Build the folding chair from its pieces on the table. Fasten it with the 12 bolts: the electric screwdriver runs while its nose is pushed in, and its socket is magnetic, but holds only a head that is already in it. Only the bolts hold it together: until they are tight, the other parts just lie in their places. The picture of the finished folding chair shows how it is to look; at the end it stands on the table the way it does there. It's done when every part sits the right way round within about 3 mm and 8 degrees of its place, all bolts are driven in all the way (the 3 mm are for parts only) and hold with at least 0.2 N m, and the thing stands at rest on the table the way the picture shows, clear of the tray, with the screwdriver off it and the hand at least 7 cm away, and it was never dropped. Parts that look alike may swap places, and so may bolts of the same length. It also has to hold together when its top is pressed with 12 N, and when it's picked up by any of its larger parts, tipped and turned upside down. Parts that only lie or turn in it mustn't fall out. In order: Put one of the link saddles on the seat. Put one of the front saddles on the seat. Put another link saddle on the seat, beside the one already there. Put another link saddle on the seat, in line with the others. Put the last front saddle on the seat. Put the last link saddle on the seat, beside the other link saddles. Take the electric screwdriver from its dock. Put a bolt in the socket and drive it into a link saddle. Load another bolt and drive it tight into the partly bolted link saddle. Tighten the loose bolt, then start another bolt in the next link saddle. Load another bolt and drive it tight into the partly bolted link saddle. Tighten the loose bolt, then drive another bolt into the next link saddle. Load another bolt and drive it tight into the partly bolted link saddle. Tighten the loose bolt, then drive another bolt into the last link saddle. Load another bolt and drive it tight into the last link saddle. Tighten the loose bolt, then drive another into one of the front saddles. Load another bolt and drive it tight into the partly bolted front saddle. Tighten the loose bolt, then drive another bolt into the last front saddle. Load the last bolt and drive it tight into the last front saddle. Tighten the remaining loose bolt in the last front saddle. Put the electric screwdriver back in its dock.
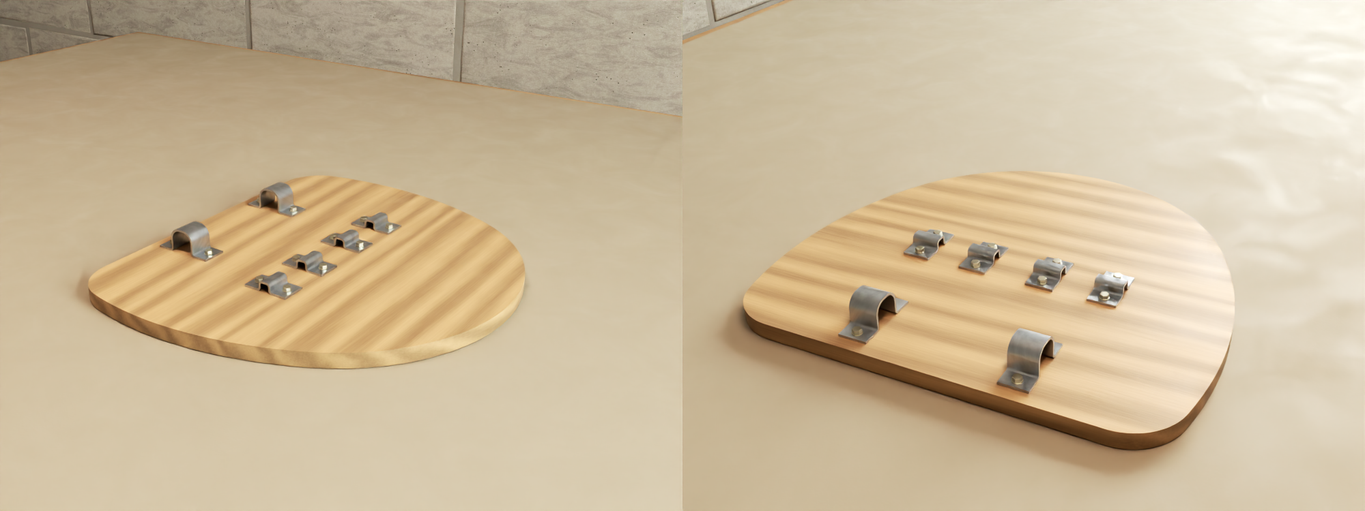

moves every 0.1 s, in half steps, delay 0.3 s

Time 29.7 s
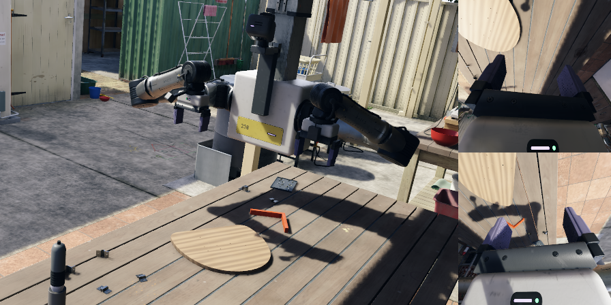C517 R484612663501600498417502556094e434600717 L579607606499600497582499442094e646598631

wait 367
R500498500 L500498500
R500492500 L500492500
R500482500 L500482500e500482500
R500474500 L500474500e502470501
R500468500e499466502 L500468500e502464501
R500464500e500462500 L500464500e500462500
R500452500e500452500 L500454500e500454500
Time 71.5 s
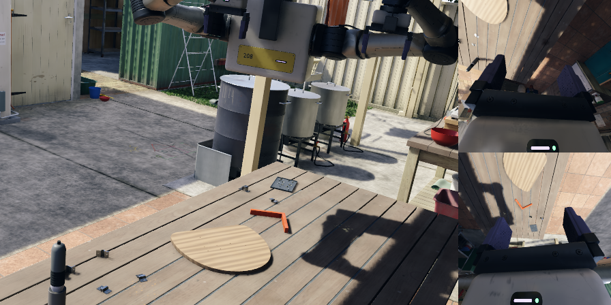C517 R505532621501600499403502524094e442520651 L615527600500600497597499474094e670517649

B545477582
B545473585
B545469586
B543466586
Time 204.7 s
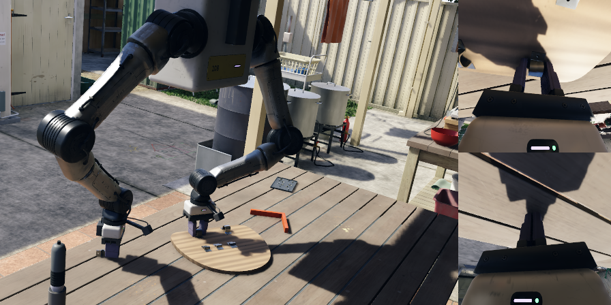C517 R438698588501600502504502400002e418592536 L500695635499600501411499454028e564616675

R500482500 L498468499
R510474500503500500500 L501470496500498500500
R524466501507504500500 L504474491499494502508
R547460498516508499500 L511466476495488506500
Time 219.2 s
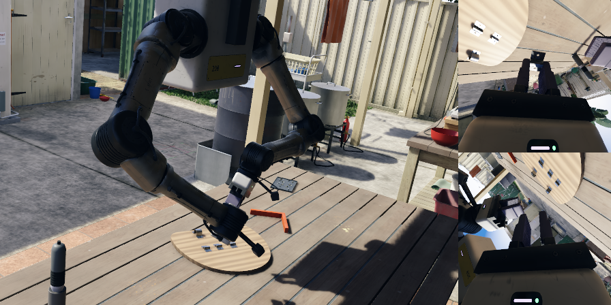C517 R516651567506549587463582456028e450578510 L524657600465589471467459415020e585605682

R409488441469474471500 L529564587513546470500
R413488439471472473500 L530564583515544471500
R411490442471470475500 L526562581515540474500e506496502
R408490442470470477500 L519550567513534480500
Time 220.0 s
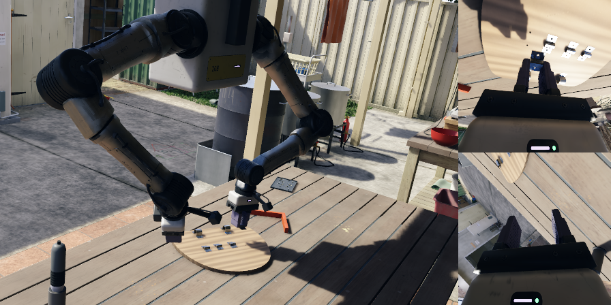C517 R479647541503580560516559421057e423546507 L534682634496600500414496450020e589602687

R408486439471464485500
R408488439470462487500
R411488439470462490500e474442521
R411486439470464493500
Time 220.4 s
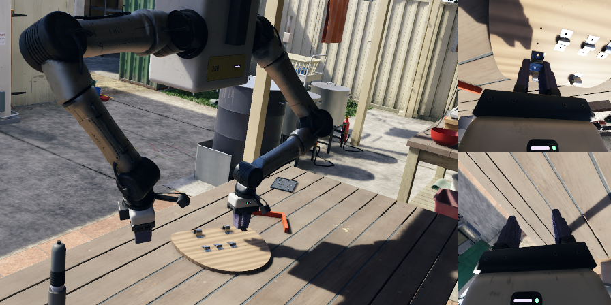C517 R460644527501591541543536417057e416530510 L535684636498600502412499453020e590602687

R410484436469464494500
R414484442472464497500
R425486450477468497500
R444490462481474498500
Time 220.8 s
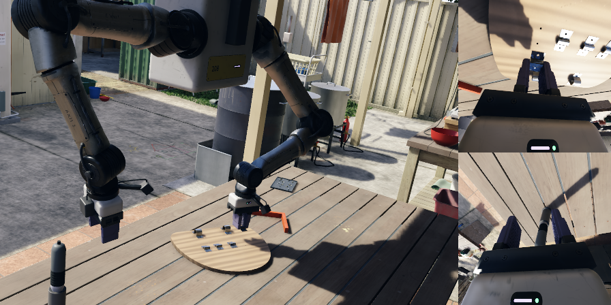C517 R441641513500598520567515427057e411518514 L535684636498600502412499453020e590602687

R461494475486482499500
R475498486492490501500
hold
R498500499
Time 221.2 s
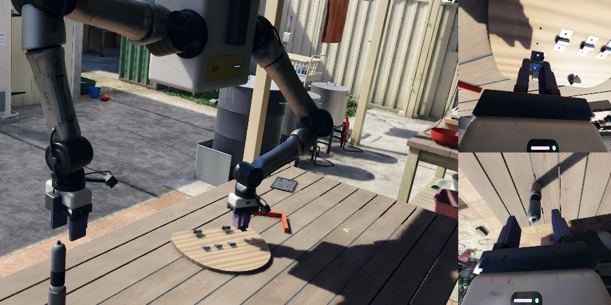C517 R427638503499600504582503442057e410512516 L535684636498600502412499453020e590602687

hold
hold
hold
hold
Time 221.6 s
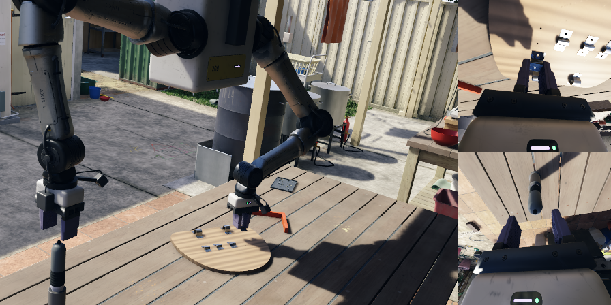C517 R425638502499600502583502445057e410512517 L535684636498600502412499453020e590602687

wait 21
L501500498
L502504494
L507510488
L511518483
L512526481498500499500
L509530482
L505528486
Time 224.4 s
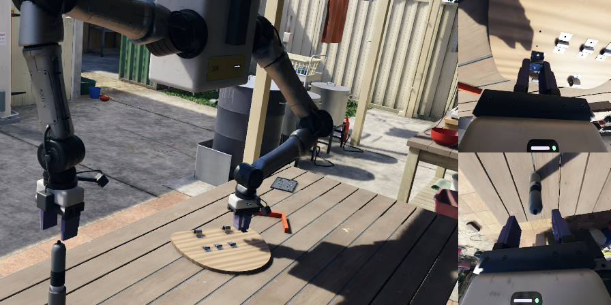C517 R425638502499600502583502445057e410512517 L536685634498600502412499453020e589602685

L503524492
L500518497
L498510499
L501506498
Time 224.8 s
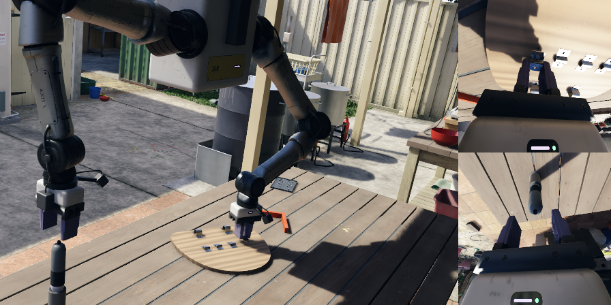C517 R425638502499600502583502445057e410512517 L538691631498600502412499453020e587604683

L503504500
L500504500
L499504502e500498493
hold
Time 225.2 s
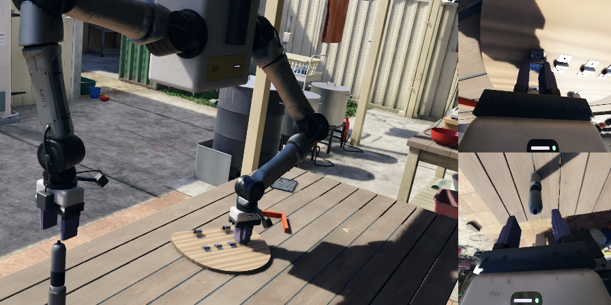C517 R425638502499600502583502445057e410512517 L538694631498600501412499453020e586605683

hold
L500500500
hold
hold
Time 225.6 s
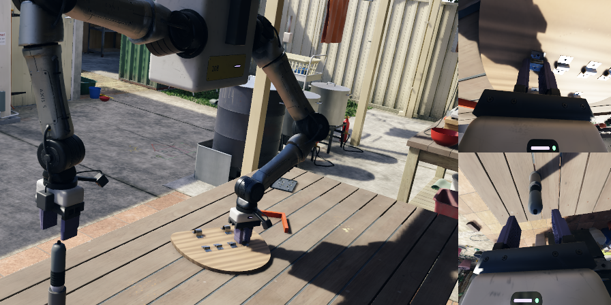C517 R425638502499600502583502445057e410512517 L537694631498600501412499453020e586604682

hold
hold
hold
L500500500500500500515
L500500500500500500509
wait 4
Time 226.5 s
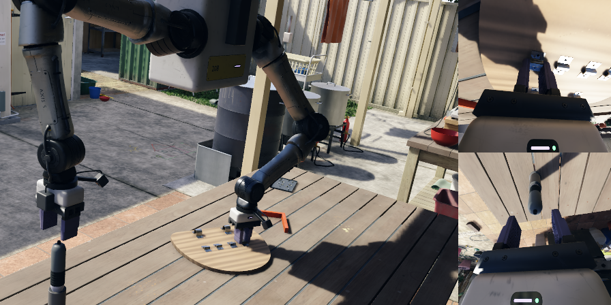C517 R425638502499600502583502445057e410512517 L537694631498600501412499453024e586604682

hold
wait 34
R502506501
R502514501
R502524501498500499500
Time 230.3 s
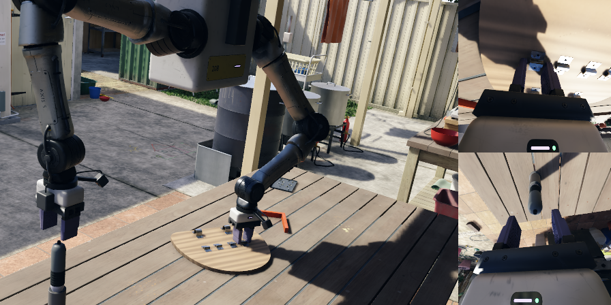C517 R425638502499600502583502445057e410512517 L537694631498600501412499453029e586604682

R500532500
R502542501
R500550503
R502554501
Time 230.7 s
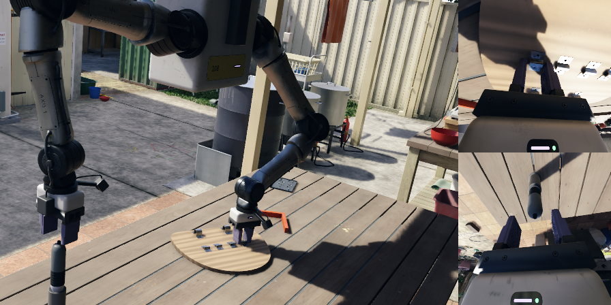C517 R425643502499600501583501444057e411516515 L537694631498600501412499453029e586604682

R500550500
R501538498
R501528498
R501516498
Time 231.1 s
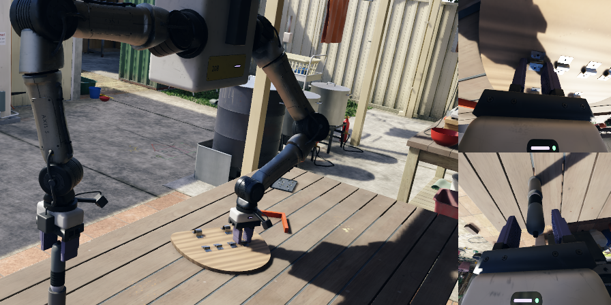C517 R425653503499600501583501444057e413526513 L537694631498600501412499453029e586604682

R500510500
hold
hold
R500498500500500500460
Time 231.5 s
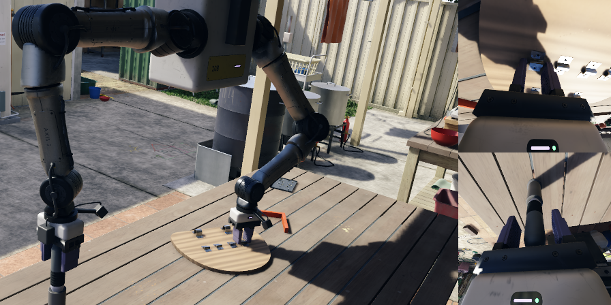C517 R425658503499600501583501444057e414530512 L537694631498600501412499453029e586604682

R500500500500500500460
R500500500500500500460
hold
R500500500500500500460
R500500500500500500462
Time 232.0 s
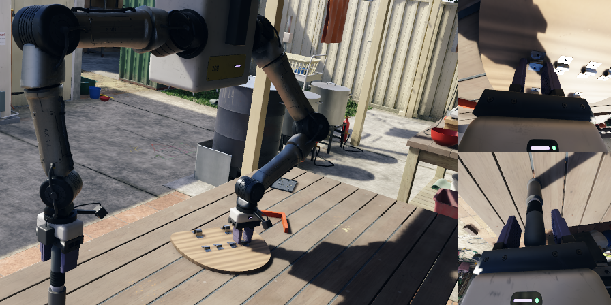C517 R425658503499600501583501444047e414531512 L537694631498600501412499453029e586604682

hold
hold
hold
hold
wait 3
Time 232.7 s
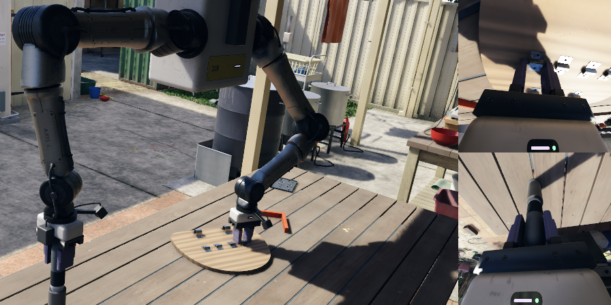C517 R425658503499600501583501444032e414530512 L537694631498600501412499453029e586604682

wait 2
R500494500
R500486500
R500470500 L500500500
R500452497
R501436498
R500428500e484434521
R500424500
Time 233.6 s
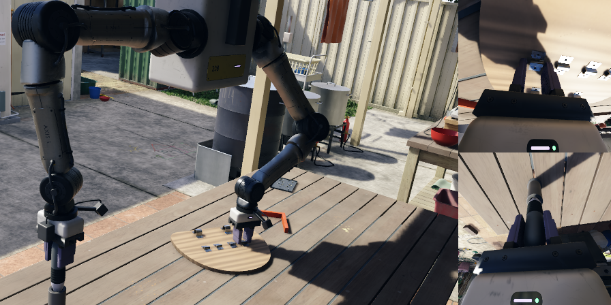C517 R425654503499600501583501444032e412525513 L537694631498600501412499453029e586604682

R499424502
R499430502e495436524
R499440502
R502456501
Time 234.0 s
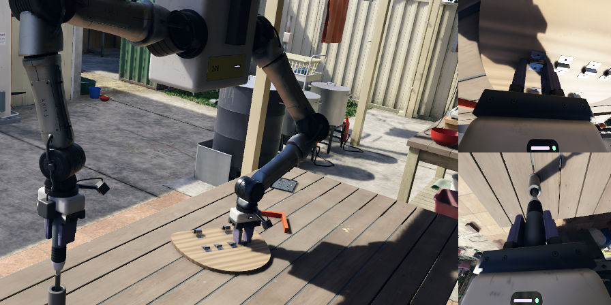C517 R425638503499600501583501444032e410510517 L537694631498600501412499453029e586605682

R500470500 L500500500
R500482500
hold
R500498500
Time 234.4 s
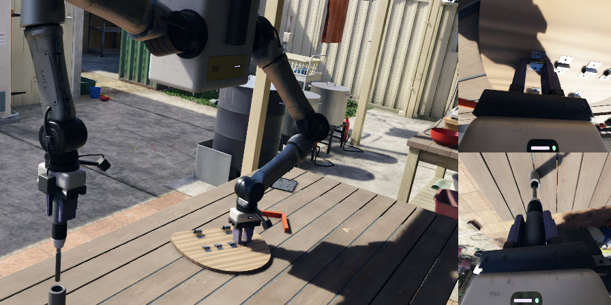C517 R425627503499600501583501444032e410501521 L537694631498600501412499453029e586605682

hold
hold
hold
hold
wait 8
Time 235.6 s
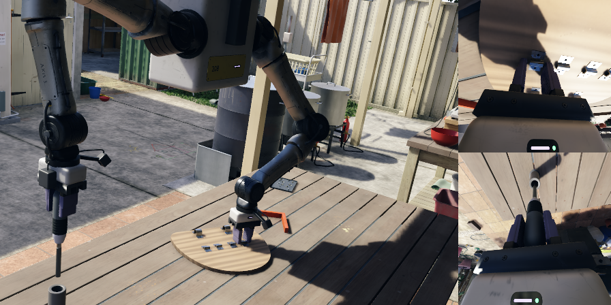C517 R425626503499600501583501444032e410500521 L537694631498600501412499453029e586605682

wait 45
R503498500
R512502501500506500500 L500494500
R522504504500512500500 L500486500
R541510509500520500500 L500474500
R557516514500528500500 L500468500
R574522519500536500500 L500472500
R585524520500542500500 L500476500
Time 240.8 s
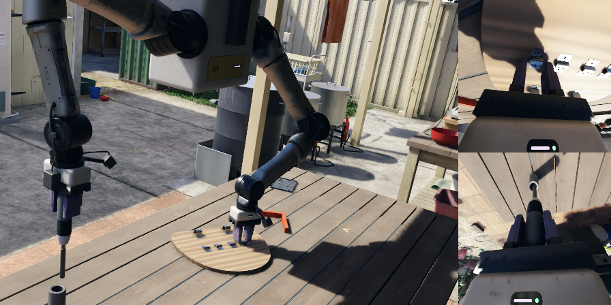C517 R430627504499600501578501437032e409503521 L537691631498600501412499453029e587604683

R590526521500544500500 L500466500
R589524518501544498500 L500452500
R582522518501540498500 L500444500e521478499
R569518512500534500500 L498446499
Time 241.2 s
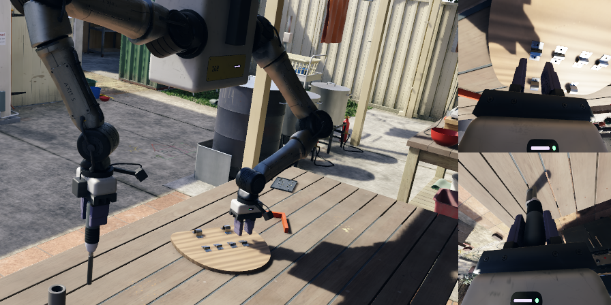C517 R446632508499600501557502418032e409514517 L537685631498600501412499453029e589602684

R550512508498524499500 L500458497
R531508506498516499500 L500472500
R512502504500508500500 L500486500
R504500501
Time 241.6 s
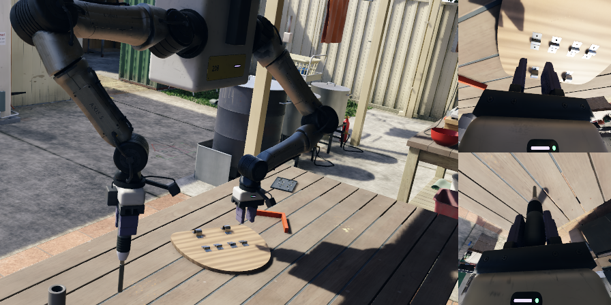C517 R461637511500600502535501406032e413525513 L537674631498600501412499453029e593598684

hold
hold
hold
B500502499
